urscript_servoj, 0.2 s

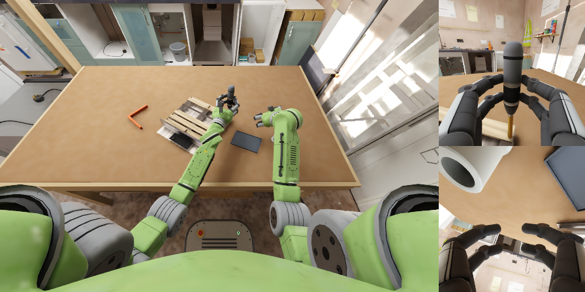R joints 5 -25 71 69 27 -80 -96, 631 -233 870, 74 0 -67, -26 92 -29, 30, tips 18 -23 131, 18 23 131, -18 23 131, -18 -23 131. L joints -24 -15 55 57 -23 -11 118, 682 -52 925, 94 -34 -1, -34 -94 0, 24, tips 18 20 145, 18 -19 146, -18 -20 146, -18 20 145. Torso joints 600. Base. Head 0 58. Camera 100 -1 1433, 53 0 -85, 0 -100 0
servoj([0.0937, -0.4420, 1.2396, 1.2085, 0.4694, -1.3882, -1.6712]) # right
rq_move(194) # right
set_thumb([0.018, -0.023, 0.131]) # right
set_index([0.018, 0.023, 0.131]) # right
set_middle([-0.018, 0.023, 0.131]) # right
set_ring([-0.018, -0.023, 0.131]) # right
servoj([-0.4211, -0.2561, 0.9666, 1.0030, -0.3968, -0.1905, 2.0582]) # left
rq_move(207) # left
set_thumb([0.018, 0.020, 0.145]) # left
set_index([0.018, -0.019, 0.146]) # left
set_middle([-0.018, -0.020, 0.146]) # left
set_ring([-0.018, 0.020, 0.145]) # left
set_torso([0.600])
set_base([0.000, 0.000, 0.0000])
set_head([-0.0003, 1.0106])

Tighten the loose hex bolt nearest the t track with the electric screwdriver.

servoj([0.0937, -0.4395, 1.2391, 1.2061, 0.4696, -1.3886, -1.6712]) # right
servoj([-0.4187, -0.2540, 0.9575, 0.9929, -0.3956, -0.1805, 2.0533]) # left
rq_move(238) # left
set_thumb([0.018, -0.010, 0.130]) # left
set_index([0.019, 0.025, 0.118]) # left
set_middle([-0.017, 0.024, 0.119]) # left
set_ring([-0.017, -0.022, 0.121]) # left
set_base([0.000, 0.000, -0.0001])
